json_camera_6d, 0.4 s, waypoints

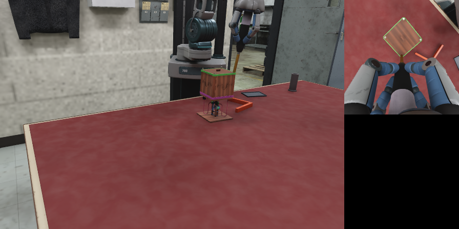R 263 -288 994, -13 91 39, 88 -7 47, 25, tips 0 -20 156, 22 0 157, 0 24 157, -22 0 156. Base. Camera 1169, 2 -93 -36
{"arm": {"position": [0.263, -0.288, 0.994], "rotation": [-0.452, -0.405, 0.795, 0.882, -0.068, 0.467], "gripper": 0.025, "thumb": [0.000, -0.020, 0.156], "index": [0.022, 0.000, 0.157], "middle": [0.000, 0.024, 0.157], "ring": [-0.022, 0.000, 0.156]}, "base": [0.000, 0.000, 0.000]}

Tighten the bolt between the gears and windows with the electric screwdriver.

{"arm": {"position": [0.263, -0.291, 0.991], "rotation": [-0.456, -0.403, 0.794, 0.881, -0.079, 0.466], "gripper": 0.011, "thumb": [0.000, 0.004, 0.142], "index": [-0.015, 0.000, 0.131], "middle": [0.000, -0.016, 0.130], "ring": [0.015, 0.000, 0.132]}, "base": [0.000, 0.000, 0.000]}
